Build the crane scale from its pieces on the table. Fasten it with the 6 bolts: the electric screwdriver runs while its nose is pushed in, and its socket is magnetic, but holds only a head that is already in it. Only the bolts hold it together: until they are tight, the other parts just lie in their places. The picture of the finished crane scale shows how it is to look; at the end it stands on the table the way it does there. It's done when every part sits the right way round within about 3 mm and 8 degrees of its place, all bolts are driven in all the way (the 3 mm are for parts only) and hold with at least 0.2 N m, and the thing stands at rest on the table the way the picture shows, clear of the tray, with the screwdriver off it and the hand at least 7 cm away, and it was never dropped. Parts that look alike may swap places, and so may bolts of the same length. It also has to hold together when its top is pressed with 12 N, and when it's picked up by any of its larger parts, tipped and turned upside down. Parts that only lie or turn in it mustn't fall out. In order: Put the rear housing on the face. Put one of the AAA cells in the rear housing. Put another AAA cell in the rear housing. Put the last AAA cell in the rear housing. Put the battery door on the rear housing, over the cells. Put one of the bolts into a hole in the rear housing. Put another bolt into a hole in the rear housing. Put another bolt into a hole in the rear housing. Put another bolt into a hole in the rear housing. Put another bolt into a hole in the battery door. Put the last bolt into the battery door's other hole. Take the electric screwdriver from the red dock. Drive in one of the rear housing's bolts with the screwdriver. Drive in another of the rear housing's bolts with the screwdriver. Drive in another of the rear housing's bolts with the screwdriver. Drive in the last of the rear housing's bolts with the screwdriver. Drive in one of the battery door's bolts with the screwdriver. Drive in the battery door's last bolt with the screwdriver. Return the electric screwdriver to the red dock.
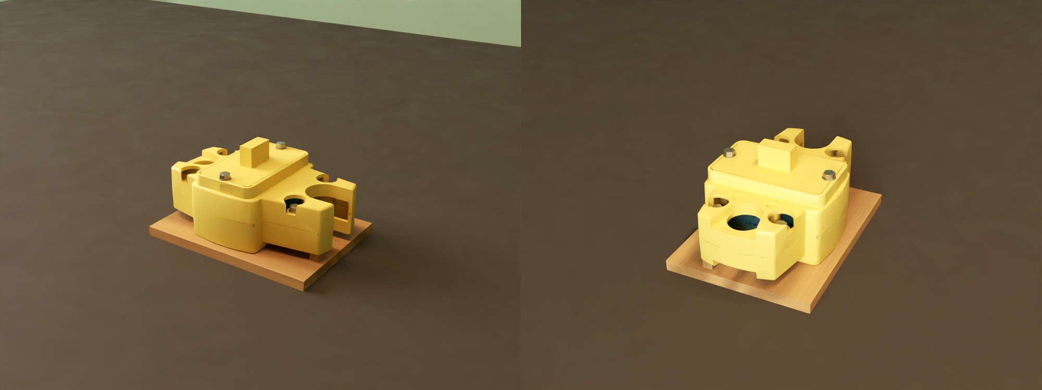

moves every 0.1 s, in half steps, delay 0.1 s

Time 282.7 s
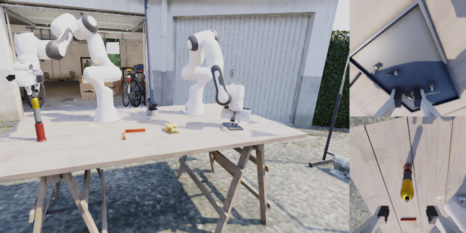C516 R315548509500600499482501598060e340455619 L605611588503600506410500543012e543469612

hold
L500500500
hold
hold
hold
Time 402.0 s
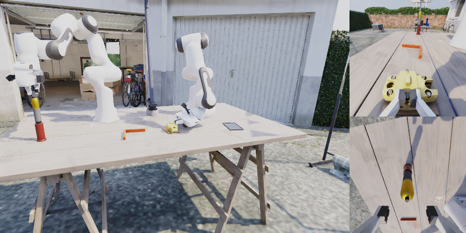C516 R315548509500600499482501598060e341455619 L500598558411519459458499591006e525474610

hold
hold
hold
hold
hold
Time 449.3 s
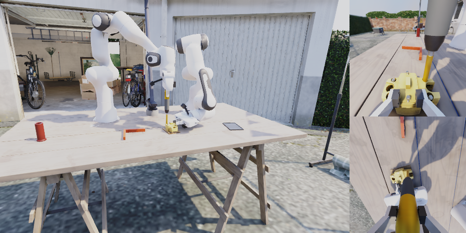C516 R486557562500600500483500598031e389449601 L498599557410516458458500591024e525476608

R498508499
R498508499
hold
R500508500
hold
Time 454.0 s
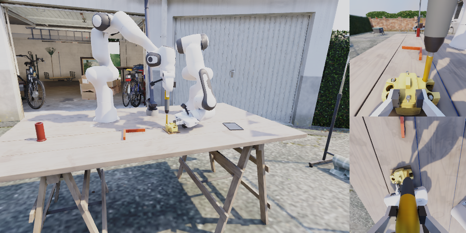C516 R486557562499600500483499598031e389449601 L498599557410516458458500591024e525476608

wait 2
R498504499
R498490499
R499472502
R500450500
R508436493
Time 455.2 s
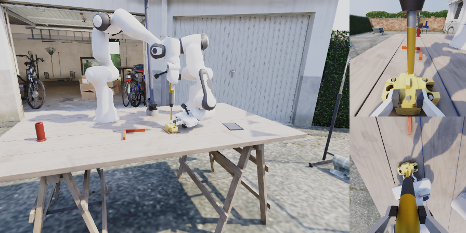C516 R496545553499600501483499598031e394450598 L498599557410516458458500591024e525476608

R537516471
R521520483
R508518493
R501510498
hold
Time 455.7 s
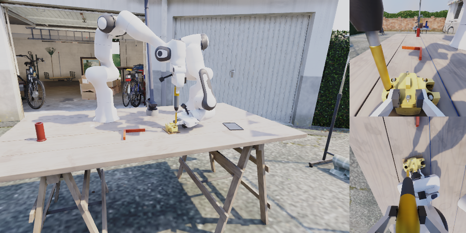C516 R501550549499600501483499598031e400453594 L498599557410516458458500591024e525476608

hold
hold
hold
hold
hold
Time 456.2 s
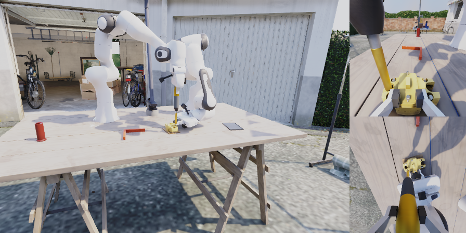C516 R501550549499600501483499598031e400453594 L498599557410516458458500591024e525476608

hold
hold
hold
hold
hold
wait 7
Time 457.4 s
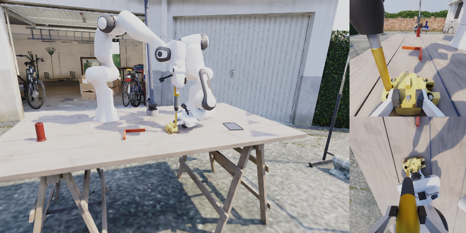C516 R501550549499600501483499598031e400453594 L498599557410516458458500591024e525476608

hold
hold
hold
hold
hold
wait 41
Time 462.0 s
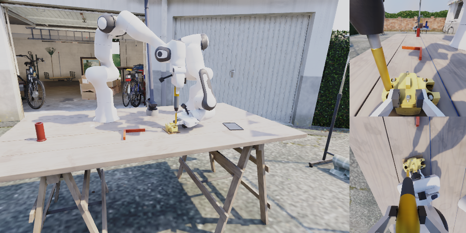C516 R501550549499600501483499598031e400453594 L498599557410516458458500591024e525476608

hold
hold
hold
hold
hold
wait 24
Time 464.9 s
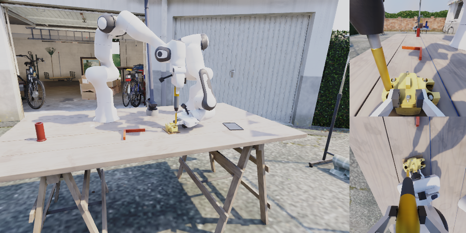C516 R501550549499600501483499598031e400453594 L498599557410516458458500591024e525476608

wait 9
R500500500
R502506501
R503512503
R503514503
R502512501
R500510500
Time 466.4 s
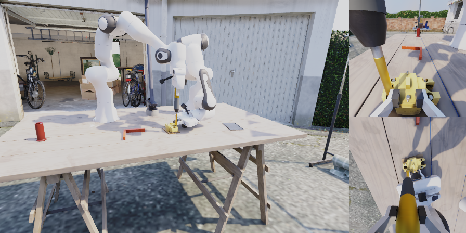C516 R501553550499600500483499598031e401453594 L498599557410516458458500591024e525476608

R500510500
R500508500
R500506500
hold
hold
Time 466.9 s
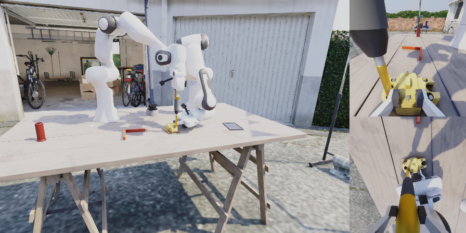C516 R501554550499600500483500598031e402454593 L498599557410516458458500591024e525476608

R499502497
hold
hold
hold
hold
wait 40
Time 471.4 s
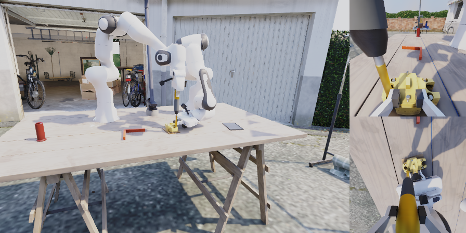C516 R501554549500600501483499598031e402454593 L498599557410516458458500591024e525476608

hold
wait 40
R500496500
R502490501
R502484501
R504484502
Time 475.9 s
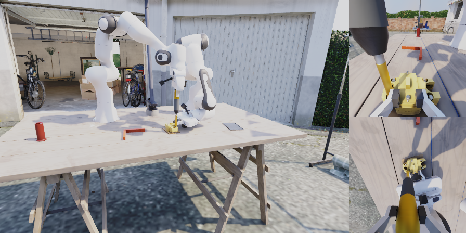C516 R501553549499600501483499598031e402453593 L498599557410516458458500591024e525476608

R502490501
hold
hold
hold
hold
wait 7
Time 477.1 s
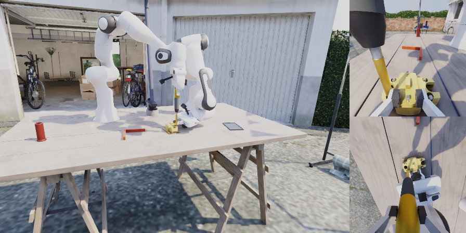C516 R501552550499600501483499598031e401453594 L498599557410516458458500591024e525476608

hold
hold
hold
hold
hold
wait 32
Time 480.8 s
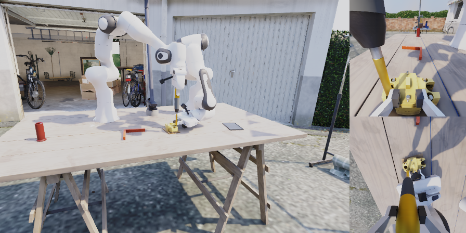C516 R501552550499600501483499598031e401453594 L498599557410516458458500591024e525476608

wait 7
R500500500
R500504500
R498508499
R498508499
R501506498
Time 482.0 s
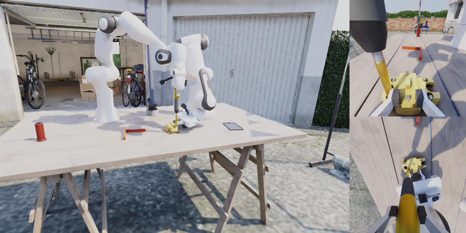C516 R501554549499600501483499598031e402453593 L498599557410516458458500591024e525476608

R503506499
R501504498
hold
hold
hold
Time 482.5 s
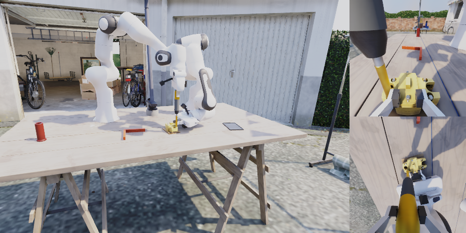C516 R501554549500600501483499598031e402454593 L498599557410516458458500591024e525476608

R499500497
hold
hold
hold
hold
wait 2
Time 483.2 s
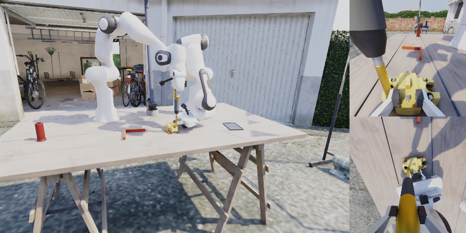C516 R501554549500600501483499598031e402454593 L498599557410516458458500591024e525476608

hold
hold
hold
hold
hold
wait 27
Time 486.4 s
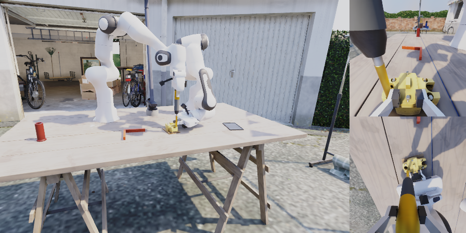C516 R501554549500600501483499598031e402454593 L498599557410516458458500591024e525476608

hold
hold
hold
hold
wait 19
R501502498
